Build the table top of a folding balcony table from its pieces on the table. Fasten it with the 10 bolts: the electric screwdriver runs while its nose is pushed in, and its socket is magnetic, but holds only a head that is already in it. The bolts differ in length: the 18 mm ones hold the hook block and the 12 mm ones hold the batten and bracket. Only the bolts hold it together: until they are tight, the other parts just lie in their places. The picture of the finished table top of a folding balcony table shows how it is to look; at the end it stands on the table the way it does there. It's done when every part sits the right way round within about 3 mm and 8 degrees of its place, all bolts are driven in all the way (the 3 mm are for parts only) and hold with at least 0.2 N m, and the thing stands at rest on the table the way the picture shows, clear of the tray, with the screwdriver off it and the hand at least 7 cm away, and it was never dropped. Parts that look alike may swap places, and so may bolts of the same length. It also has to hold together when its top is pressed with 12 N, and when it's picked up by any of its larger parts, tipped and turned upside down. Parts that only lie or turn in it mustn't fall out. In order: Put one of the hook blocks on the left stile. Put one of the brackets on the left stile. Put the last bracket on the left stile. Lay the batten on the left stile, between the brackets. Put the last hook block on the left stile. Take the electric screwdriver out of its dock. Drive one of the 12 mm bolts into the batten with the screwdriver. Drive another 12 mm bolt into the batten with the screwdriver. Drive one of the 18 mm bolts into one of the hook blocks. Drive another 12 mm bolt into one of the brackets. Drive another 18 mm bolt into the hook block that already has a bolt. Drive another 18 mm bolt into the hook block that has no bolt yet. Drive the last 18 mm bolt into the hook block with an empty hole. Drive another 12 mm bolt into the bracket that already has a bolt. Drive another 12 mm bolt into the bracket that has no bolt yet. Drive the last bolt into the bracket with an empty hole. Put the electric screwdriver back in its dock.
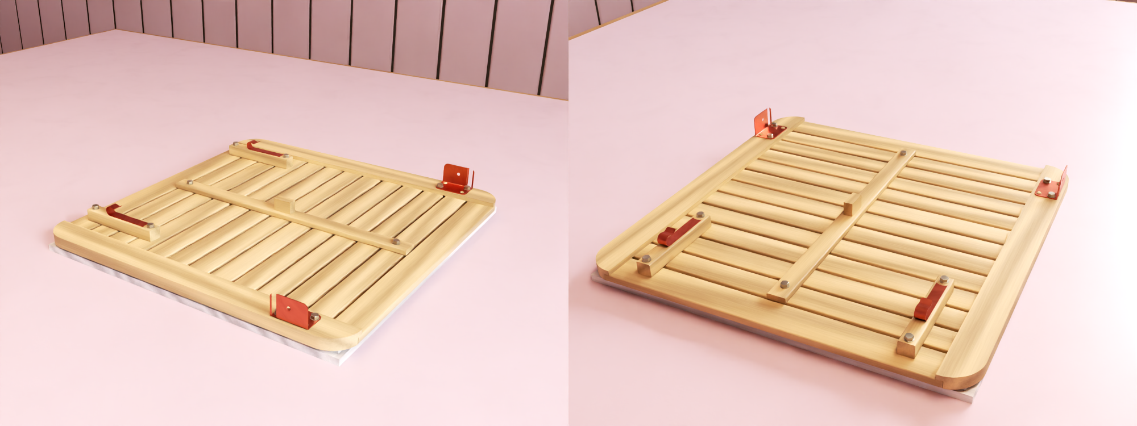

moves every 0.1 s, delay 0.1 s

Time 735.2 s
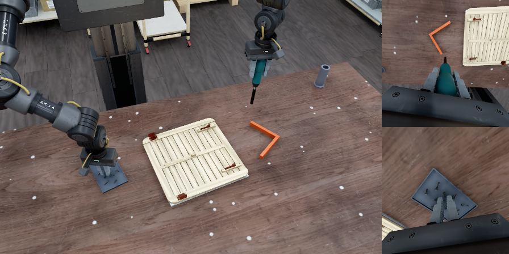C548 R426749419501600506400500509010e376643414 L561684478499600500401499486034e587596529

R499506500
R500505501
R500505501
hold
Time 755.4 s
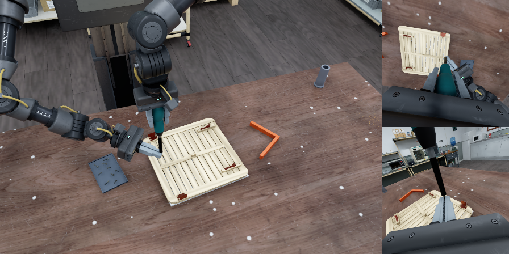C548 R479715414593522472471500404002e363663425 L479677413500600500403500474034e517582455

L499500501500545500500
L500500501500545500500
L500500501500546500500
L500500501500546500500e492489503
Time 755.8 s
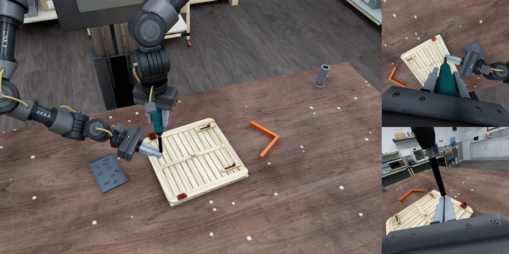C548 R479715414594522472471501404002e363663425 L478677414500600500406500534034e515578455

L500500501500546500500
L500500501500545500500e497495501
R500498500499500499500 L500500501500544500500
L500500501500543500500e502503499
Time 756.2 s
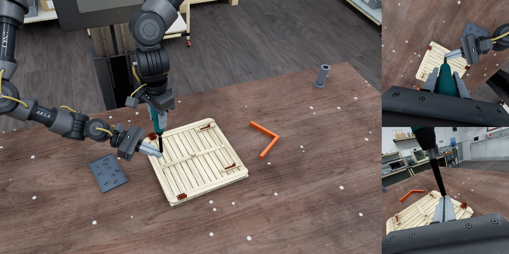C548 R479714414594522472472500404002e363663425 L478677414500600500442500582034e512574456

L500500501501541500500
hold
L500500500500504500500
L500500500500492500500
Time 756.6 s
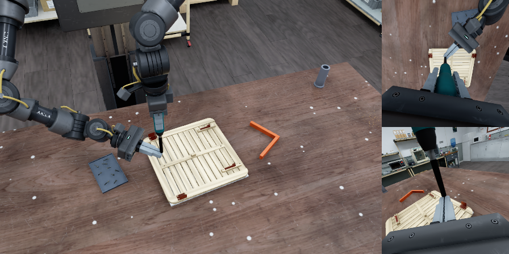C548 R479715414594521472472500404002e363663425 L478677414500600500481500598034e512575456

L500499501500490500500
L500498500500493500500
L500497500
hold
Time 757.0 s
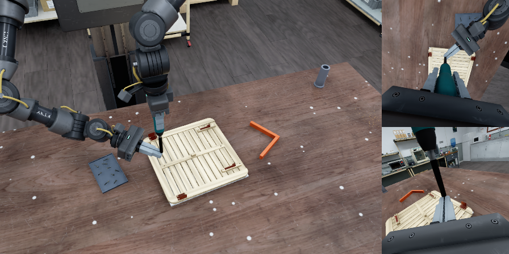C548 R479714414594521472472500404002e363663425 L478677414500600500471500596034e513575456

hold
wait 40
R500501500500500501514
R500501500500500501508
hold
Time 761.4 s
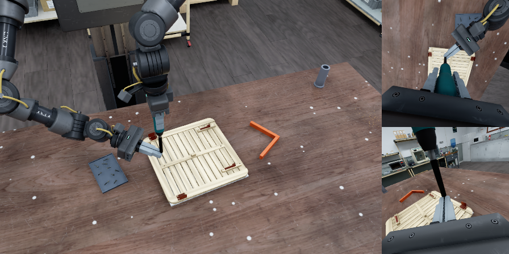C548 R479714414594521472471500404002e363663425 L478677414500600500471500596034e513575456

L500498501
R498499501
R494499502
R488500503 L500499501500499500500
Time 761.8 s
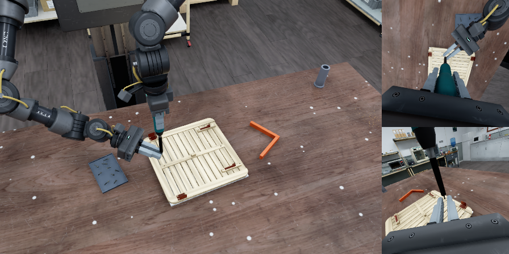C548 R478715414594522472471500404010e363663425 L478677414500600500471500596034e513575456

R483500504 L500498502500497500500
R479501504501500501500e484494498 L500500505500493500500
R475502502503500505500 L500507509500487500500
R471505500506501511500 L500516514500481500500
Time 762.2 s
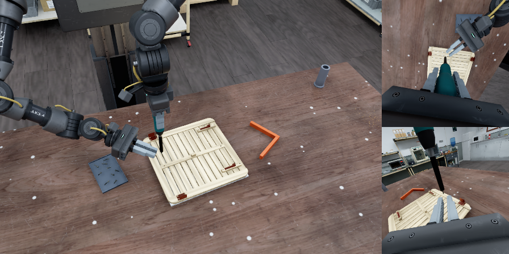C548 R473715415593522472471500404010e358662425 L478677414500600500467500594034e514575456

R469509499509501518500 L500527517500474500500
R468512499512501523500 L499534519500470500500
R469514499514502527500 L499540520500469500500
R469515500515503530500 L500541519500472500500
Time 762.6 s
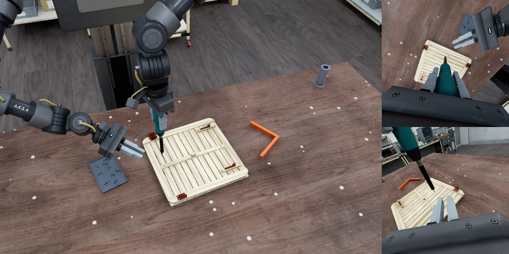C548 R462718415587543475470504405010e350652420 L478686420500600500439500579034e518583455

R471516501514503531500e521452477 L501539515500478500500
R472517501514504532500 L501534510500485501500
R472518502514505532500 L500528505500492501500
R472519502513506533500 L500522502500496500500
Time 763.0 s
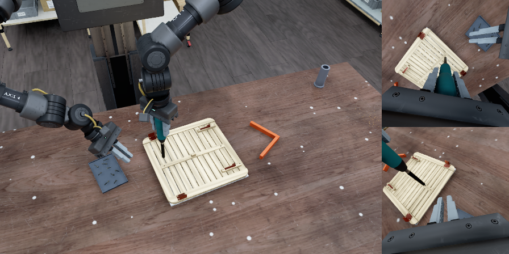C548 R450724415562576483463509407010e355635412 L478701426500600500418500557034e520596453

R471521503512506533500 L499515500
R472523505511505532500 L499509501
R472526507510505531500 L500503500
R476526508509505527500
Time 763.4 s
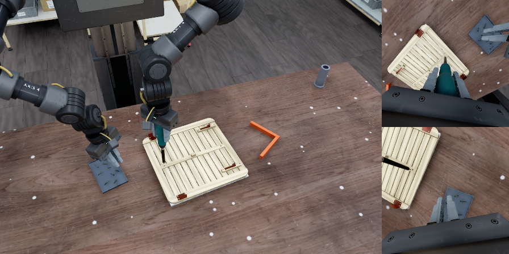C548 R439732416525597494453507412010e373627409 L478708426500600500416500554034e520601452

R481527509506504520500
R486526508504503513500e519524509
R490523506
R494518504
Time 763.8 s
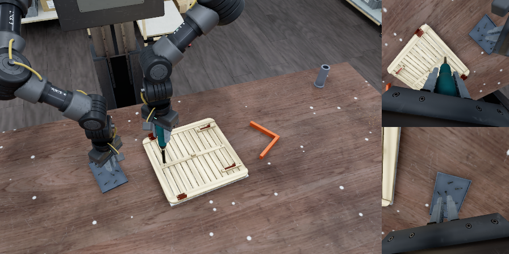C548 R432742419498600502448501415010e387632412 L479709426500600500416500554034e520602452

R498513502
R500509501
R501504500
hold
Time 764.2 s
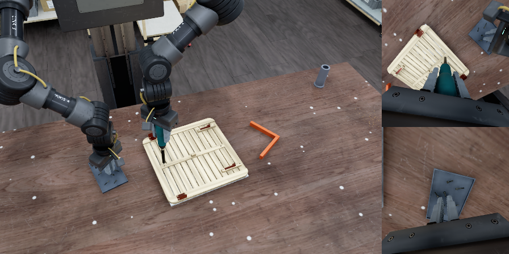C548 R430748420496600503447500415010e388638413 L478708426500600500416500554034e520602452

hold
hold
hold
hold
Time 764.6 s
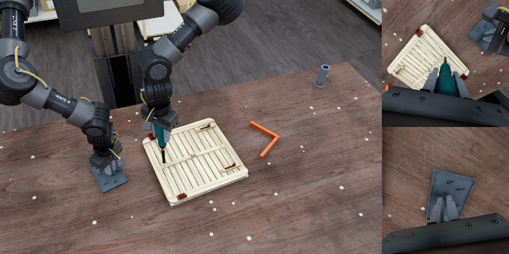C548 R430749420496600503447500415010e388638413 L478708426500600500416500554034e520602452

hold
hold
hold
hold
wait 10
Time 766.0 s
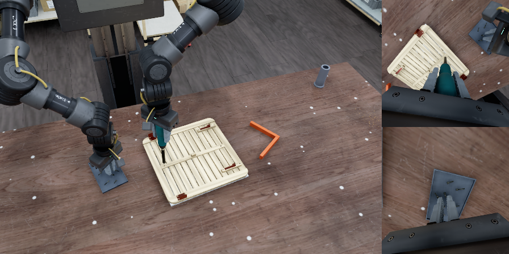C548 R430749420496600503447500415010e388638413 L478708426500600500416500554034e520602452

hold
hold
hold
hold
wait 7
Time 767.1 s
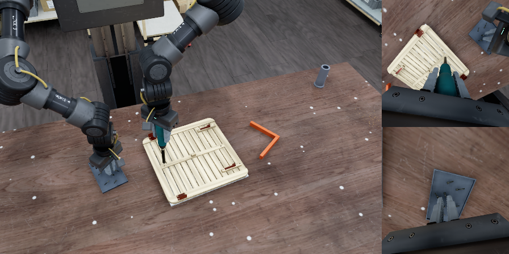C548 R430749420496600503447500415010e388638413 L478708426500600500416500554034e520602452

hold
hold
hold
hold
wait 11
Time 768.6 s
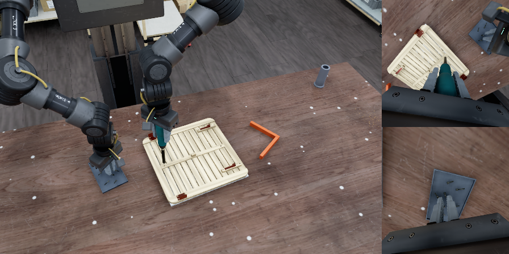C548 R430749420496600503447500415010e388638413 L478708426500600500416500554034e520602452

hold
hold
hold
hold
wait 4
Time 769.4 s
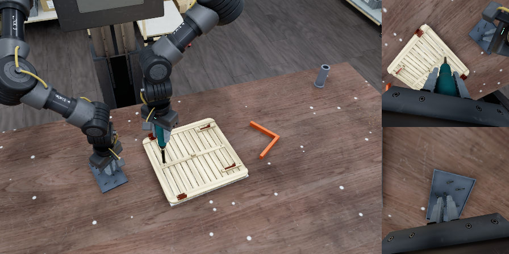C548 R430749420496600503447500415010e388638413 L478708426500600500416500554034e520602452

hold
hold
hold
hold
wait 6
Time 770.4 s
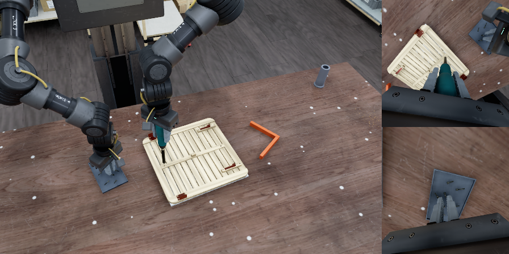C548 R430749420496600503447500415010e388638413 L478708426500600500416500554034e520602452

hold
hold
hold
hold
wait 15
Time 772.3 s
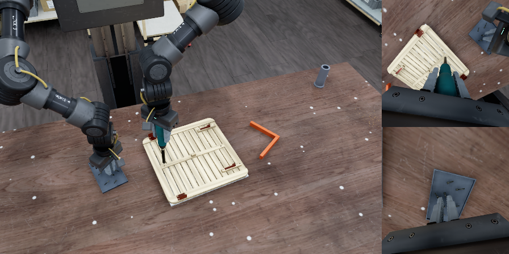C548 R430749420496600503447500415010e388638413 L478708426500600500416500554034e520602452

hold
hold
hold
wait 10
R500500500
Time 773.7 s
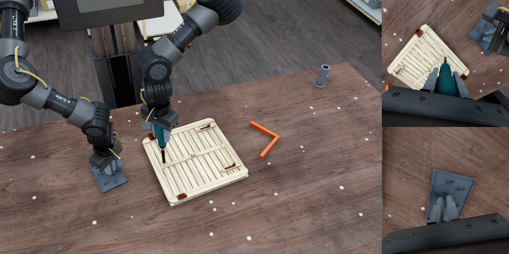C548 R430749420496600503447500415010e388638413 L478708426500600500416500554034e520602452

R499503499 L500500500
R499506499 L500501500
R499507499 L500505500
R499506500 L500507500
R499504500 L500507500
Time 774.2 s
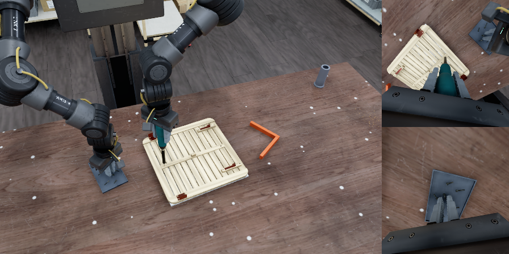C548 R430751420496600503447500415010e388639414 L478710426500600500416500554034e520603452

R500503501 L500505499
R500502500 L501506500
L501506500
hold
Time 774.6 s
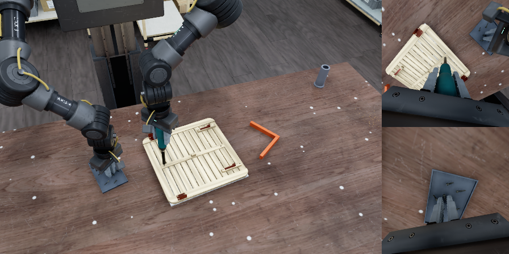C548 R430752420496600503447500415010e388640414 L478711426500600500416500554034e519604452

R500501500500501501497
hold
R500501500500500500500
R499501499500500500497
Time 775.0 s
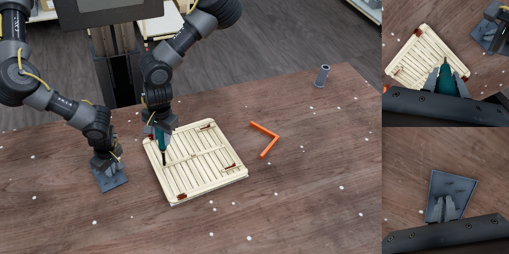C548 R430752420495600503447500415003e388640414 L478712426500600500416500554034e519605452

hold
hold
R500501500500500500504
hold
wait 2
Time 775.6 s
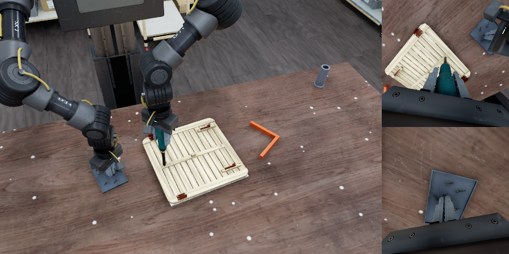C548 R430752420496600503447500415002e388640414 L478712426500600500416500554034e519605452

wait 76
R499497500 L500501499
R499492500 L500500498
R502483501500499498500
R506475502501497494500 L500500498
R510471505501494487500 L500501499
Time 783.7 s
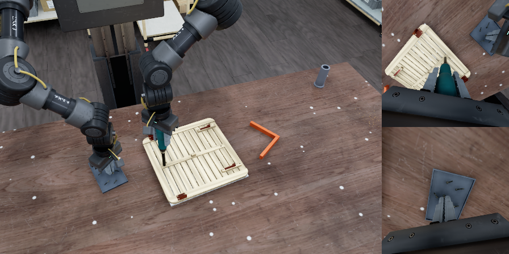C548 R431746420498600503448502415002e386636412 L478712425500600501416500554034e519605452

R514470506501491480500 L500503500
R518472509500489474500 L500504501
R522474509499488470500 L500505500
R523477511498488468500 L500505500
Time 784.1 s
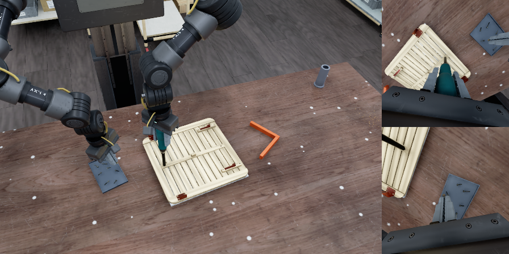C548 R436736423523597504460513409002e373632410 L478713426500600500416500554034e519605452

R524479511496488467500 L500505500
R523480513495489467500e451520514
R523481512493489467500
R524481512492490467500
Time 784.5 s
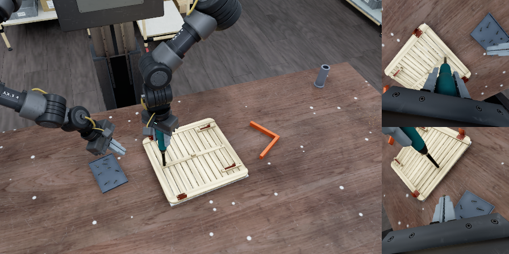C548 R445728427560580506482520404002e353637413 L478713426500600500416500554034e519606452

R524481512491491467500
R525481512490493468500 L500504499
R524482513489495469500
R523483513490496472500 L501505500
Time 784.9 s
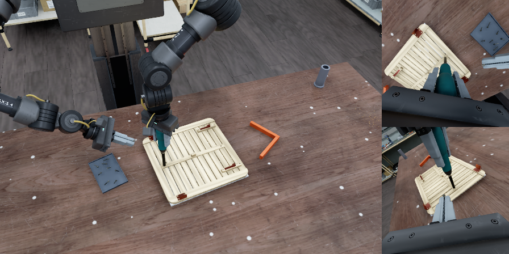C548 R454721432586550506500512401002e343648420 L478713425500600501416500554034e519606452

R521485513492497476500
R518488510494498483500
R515492509496499490500
R510495506498500495500
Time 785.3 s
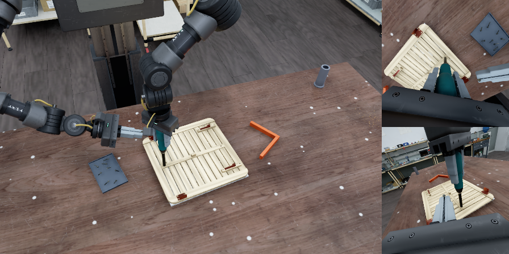C548 R461715437597525506506501400002e343659427 L478713426500600500416500554034e519606452

R505498503
L500504500
hold
hold
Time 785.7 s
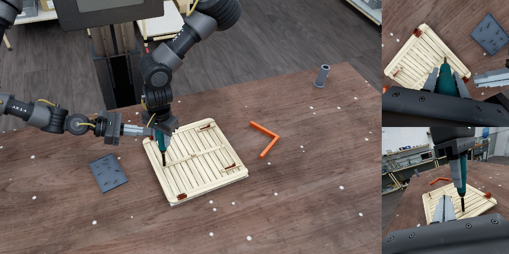C548 R463714438597522506506500400002e345661428 L478714426500600500416500554034e519606452

hold
L501504500
hold
L501504499
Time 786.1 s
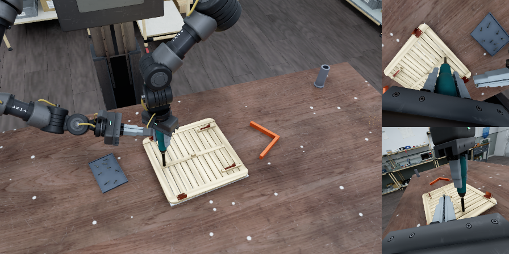C548 R463714438597522506506500400002e345661428 L478714426500600500416500554034e519606452

hold
L500504500
L500504500
hold
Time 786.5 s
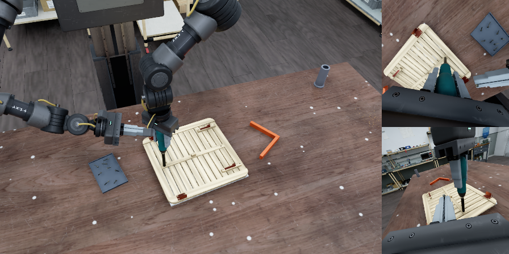C548 R463714438597522506506500400002e345661428 L478714426500600500416500554034e519606452

hold
hold
hold
hold
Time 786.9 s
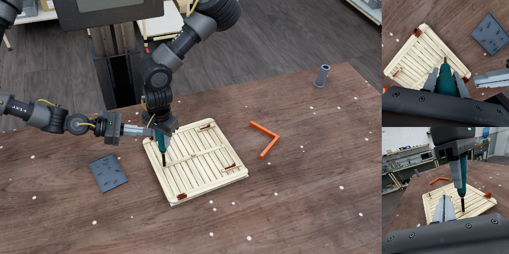C548 R463714438597522506506500400002e345661428 L478714426500600501416500554034e519606452

hold
L501504500
hold
hold
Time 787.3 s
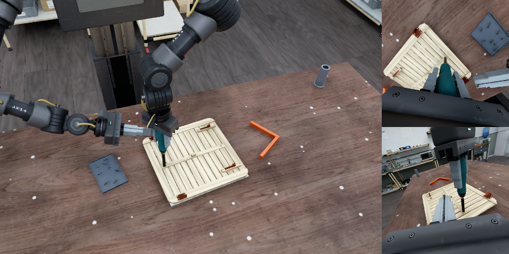C548 R463714438597522506506500400002e345661428 L478714426500600500416500554034e519607452

hold
hold
hold
hold
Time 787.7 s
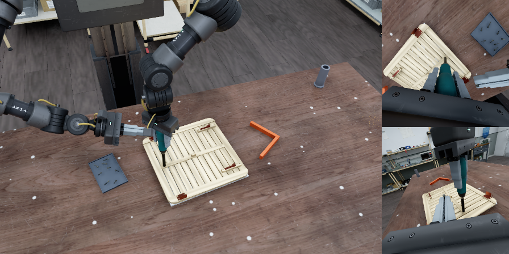C548 R463714438597522506506500400002e345661428 L478714426500600500416500554034e519607452

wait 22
L500501500500498500500
L500498500500496500500
L500495500500496500500
L501493500
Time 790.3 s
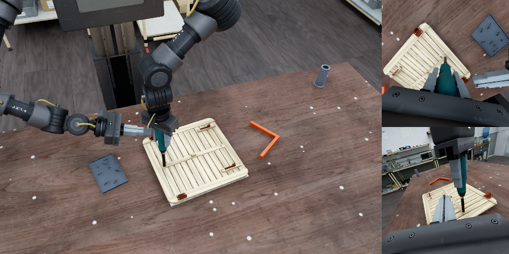C548 R463714438597522506506500400002e345661428 L478713426500600500414500551034e519606452

L501493500
hold
hold
hold
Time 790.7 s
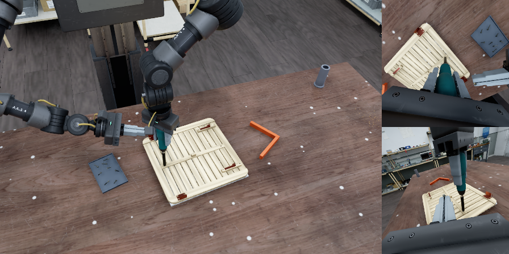C548 R463714438597522506506500400002e345661428 L479712425500600500414500550034e520605452

hold
hold
hold
hold
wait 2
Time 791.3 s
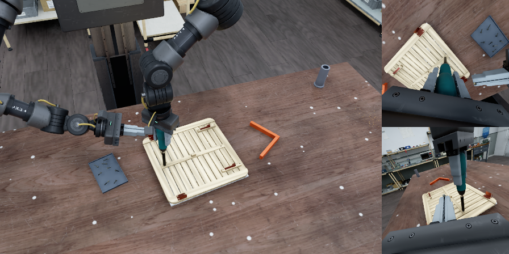C548 R463714438597522506506500400002e345661428 L479712425500600500414500551034e520605452

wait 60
L499495501e499494500
Re502498498 L499490501
L499480501
L500471501500499500500
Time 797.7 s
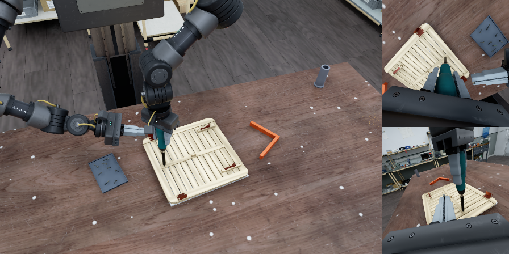C548 R463714438597522506506500400002e345661427 L478711426500600500414500551034e519603452

L499462503500497500500
L496455505500494500500
L491450508500490500500
L486448511500486500500
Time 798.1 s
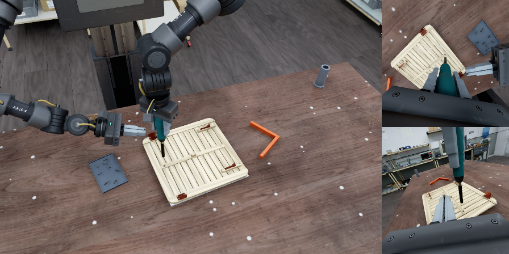C548 R463714438597522506506500400002e345661427 L478695427500600500411500546034e522591454

L482448513500482500500e495465507
L479450515500478500500
L479458516501477500500
L481466516501477500500
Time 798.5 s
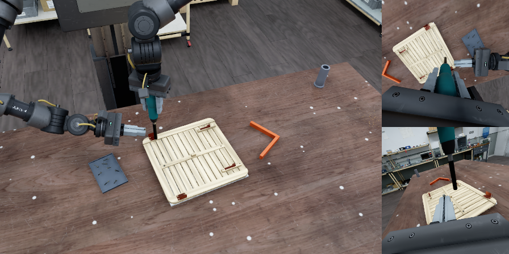C548 R463714438597522506506500400002e345661427 L471676432500600500403500523034e520578457

L483476515500480500500
L485486513500483500500
L489496509500488500500
L492505506500492500500
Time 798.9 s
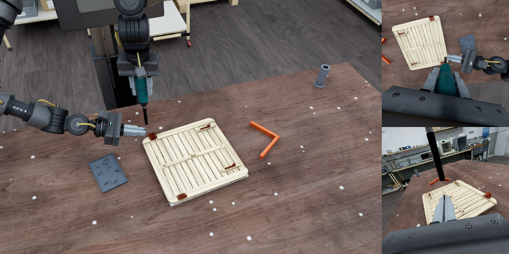C548 R463714438597522506506500400002e345661427 L465668437500600500400500499034e518575457

L496510503
L499510502
L500506500
hold
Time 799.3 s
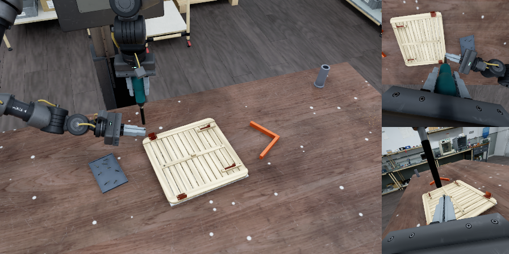C548 R463714438597522506506500400002e345661427 L463671438500600500400500492034e517578456

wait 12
L500499501
hold
hold
hold
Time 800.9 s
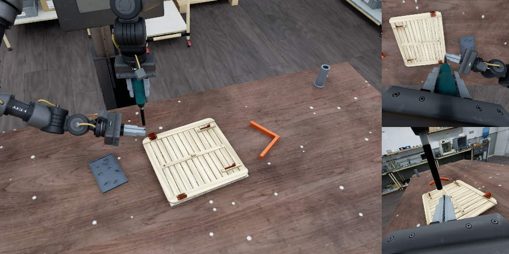C548 R463714438597522506506500400002e345661427 L463672438500600500400500492034e516578456

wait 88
L500500500
L500504498
L501508497
L501509497
L500508499
